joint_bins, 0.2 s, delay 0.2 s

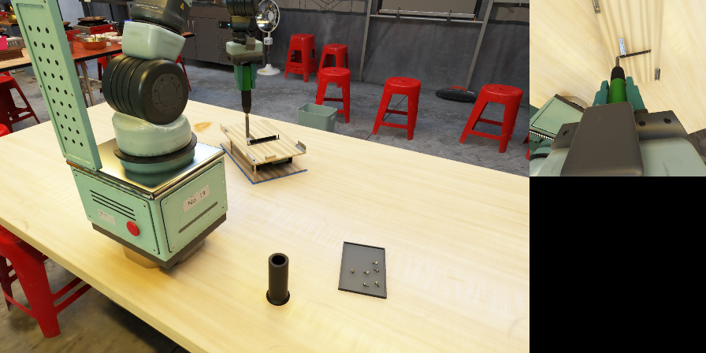R joints 2 25 15 112 -9 44 -39, 429 51 267, 0 0 -100, 84 -54 0, 30. Camera -430 -567 579, 72 46 -51, 54 -84 -1

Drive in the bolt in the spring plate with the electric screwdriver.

128 128 128 128 128 128 128 1
